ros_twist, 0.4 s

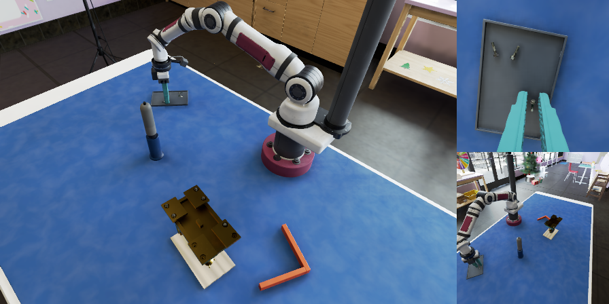R 86 -526 19, 1 -1 -100, 60 80 -1, 14. Camera 628 296 724, -51 -46 -73, -68 73 2

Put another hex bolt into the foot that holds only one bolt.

twist: {linear: {x: 0.000, y: 0.000, z: 0.011}, angular: {x: 0.00, y: 0.00, z: 0.00}}
gripper: {position: 0.019}
